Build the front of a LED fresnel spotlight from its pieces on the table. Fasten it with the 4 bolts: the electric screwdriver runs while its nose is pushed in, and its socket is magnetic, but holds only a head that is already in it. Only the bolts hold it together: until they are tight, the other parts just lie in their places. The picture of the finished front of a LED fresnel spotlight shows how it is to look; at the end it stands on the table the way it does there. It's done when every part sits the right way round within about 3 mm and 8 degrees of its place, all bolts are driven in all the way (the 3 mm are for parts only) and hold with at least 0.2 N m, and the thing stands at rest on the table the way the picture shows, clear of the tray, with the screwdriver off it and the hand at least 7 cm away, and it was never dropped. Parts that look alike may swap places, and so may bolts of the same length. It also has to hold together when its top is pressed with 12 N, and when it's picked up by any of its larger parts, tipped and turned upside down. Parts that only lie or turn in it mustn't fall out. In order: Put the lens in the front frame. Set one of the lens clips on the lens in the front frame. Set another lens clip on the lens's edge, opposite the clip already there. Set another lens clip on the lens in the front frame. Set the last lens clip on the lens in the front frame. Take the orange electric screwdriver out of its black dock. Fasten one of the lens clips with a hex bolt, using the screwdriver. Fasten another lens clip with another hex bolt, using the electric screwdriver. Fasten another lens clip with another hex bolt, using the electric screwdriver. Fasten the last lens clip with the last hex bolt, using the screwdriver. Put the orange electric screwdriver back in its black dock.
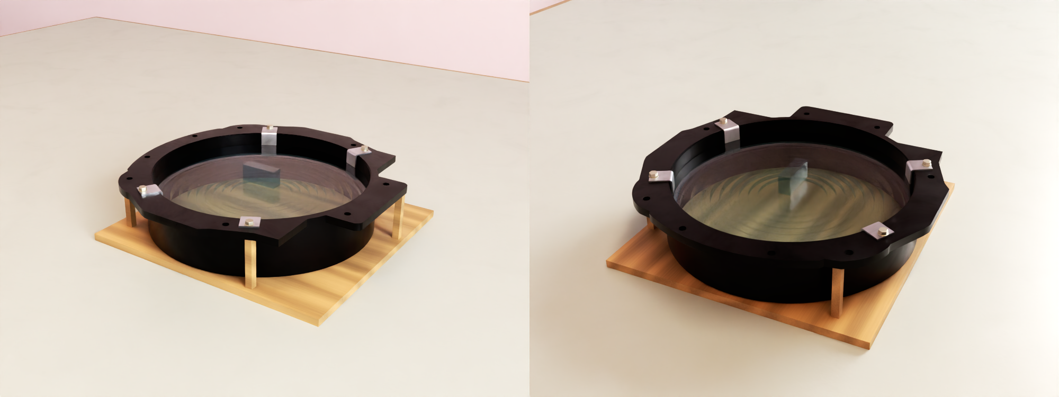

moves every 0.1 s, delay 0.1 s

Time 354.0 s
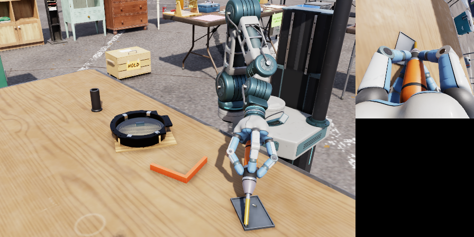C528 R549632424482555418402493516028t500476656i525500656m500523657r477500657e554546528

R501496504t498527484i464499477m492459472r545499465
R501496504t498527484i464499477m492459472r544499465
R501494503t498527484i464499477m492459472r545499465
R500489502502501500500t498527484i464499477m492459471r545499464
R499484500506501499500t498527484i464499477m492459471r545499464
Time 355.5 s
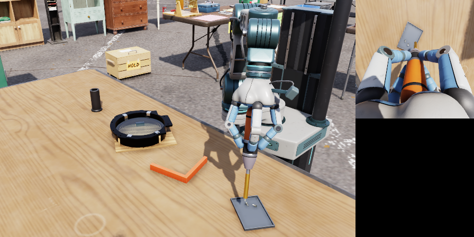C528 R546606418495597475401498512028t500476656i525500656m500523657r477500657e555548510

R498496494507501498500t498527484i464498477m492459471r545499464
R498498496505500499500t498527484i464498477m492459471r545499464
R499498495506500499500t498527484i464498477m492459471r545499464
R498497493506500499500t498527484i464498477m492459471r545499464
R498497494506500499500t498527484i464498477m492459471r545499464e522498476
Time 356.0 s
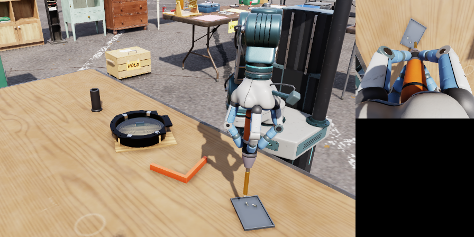C528 R545604415498599488401499513028t500476656i525500656m500523657r477500657e557553493

R500498495506500499500t498527484i464498477m492459471r545499464e528498475
R502498495507500499500t498527485i464498477m492459472r545499464e529503472
R500499498506500499500t498527484i464498477m492459471r545499464e521505476
Rt498527485i464498477m492459472r545499464
Rt498527485i464498477m492459472r545499464
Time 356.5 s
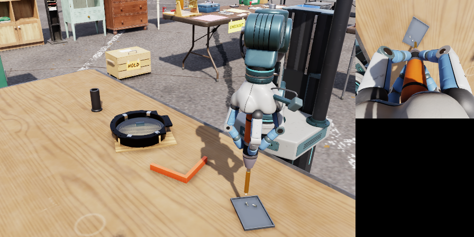C528 R545603413501600500401500512028t500476656i525500656m500523657r477500657e568554479

Rt498527485i464498477m492459472r545499464
Rt498527485i464498477m492459472r545499464
Rt498527485i464498477m492459472r545499464
Rt498527485i464498477m492459472r545499464
Rt498527485i464498477m492459472r545499464
Rt498527485i464498477m492459472r545499464
Rt498527485i464498477m492459472r545499464
Rt498527485i464498477m492459472r545499464
Rt498527485i464498477m492459472r545499464
Rt498527485i464498477m492459472r545499464
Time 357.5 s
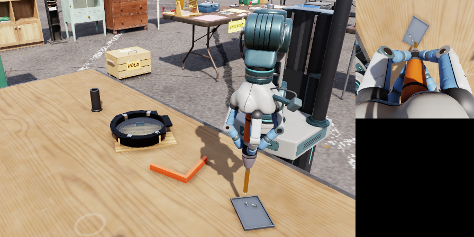C528 R544603413500600500401500512028t500476656i525500656m500523657r477500657e568554479

Rt498527485i464498477m492459472r545499464
Rt498527485i464498477m492459472r545499464
Rt498527485i464498477m492459472r545499464
Rt498527485i464498477m492459472r545499464
Rt498527485i464498477m492459472r545499464
Rt498527485i464498477m492459472r545499464
Rt498527485i464498477m492459472r545499464
Rt498527485i464498477m492459472r545499464
Rt498527485i464498477m492459472r545499464
Rt498527485i464498477m492459472r545499464
Rt498527485i464498477m492459472r545499464
Rt498527485i464498477m492459472r545499464
Rt498527485i464498477m492459472r545499464
Rt498527485i464498477m492459472r545499464
Rt498527485i464498477m492459472r545499464
Rt498527485i464498477m492459472r545499464
Rt498527485i464498477m492459472r545499464
Rt498527485i464498477m492459472r545499464
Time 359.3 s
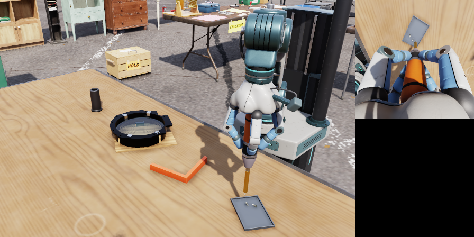C528 R544603413500600500401500512028t500476656i525500656m500523657r477500657e568554479

Rt498527485i464498477m492459472r545499464
Rt498527485i464498477m492459472r545499464
Rt498527485i464498477m492459472r545499464
Rt498527485i464498477m492459472r545499464
Rt498527485i464498477m492459472r545499464
Rt498527485i464498477m492459472r545499464
Rt498527485i464498477m492459472r545499464
Rt498527485i464498477m492459472r545499464
Rt498527485i464498477m492459472r545499464
Rt498527485i464498477m492459472r545499464
Rt498527485i464498477m492459472r545498464
Rt498527485i464498477m492459472r545498464
Rt498527485i464498477m492459472r545498464
R500495500t498527485i464498477m492459472r545498464
R500490500t498527485i464498477m492459472r545498464e501492499
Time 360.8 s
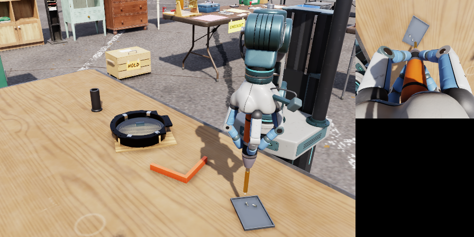C528 R544603413500600500401500512028t500476656i525500656m500523657r477500657e568554479

R500485501t498527485i464498477m492459472r545498464e501484500
R500479501t498527485i464498477m492459472r545498464e501478500
R500474500t498527485i464498477m492459472r545498464e500475500
R500470500t498527485i464498477m492459472r545498464e500471500
R500467501t498527485i464498477m492459472r545498464e500466500
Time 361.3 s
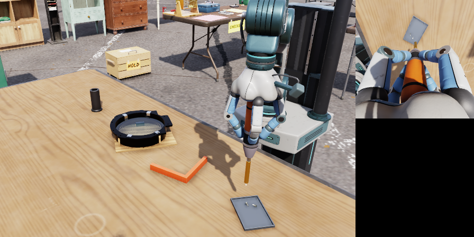C528 R544596413500600500401500512028t500476656i525500656m500523657r477500657e569546479

R500465500t498527485i464498477m492459472r545498464e500461500
R500464500t498527485i464498477m492459472r545498464e500455500
R500464500t498527485i464498477m492459472r545498464e501450500
R499464500t498527485i464498477m492459472r545498464e501446500
R499467499t498527485i464498477m492459472r545498464e501443500
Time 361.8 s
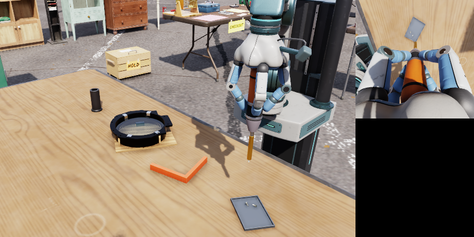C528 R544578413500600499401500512028t500476656i525500656m500523657r477500657e568533479

R499471498t498527485i464498477m492459472r545498464e502441500
R500474498t498527485i464498477m492459472r545498464e502442500
R500479498t498527485i464498477m492459472r545498464e502446500
R499485498t498527485i464498477m492459472r545498464e502452501
R499492499t498527485i464498477m492459472r545498464e502460501
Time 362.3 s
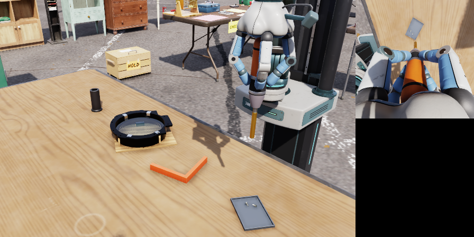C528 R545563413499600498401499512028t500476656i525500656m500523657r477500657e568521479

Rt498527485i464498477m493459472r545498464e502470501
Rt498527485i464498477m493459472r545498464e501481500
Rt498527485i464498477m493459472r545498464
R500498500t498527485i464498477m493459472r545498464
Rt498527485i464498477m493459472r545498464
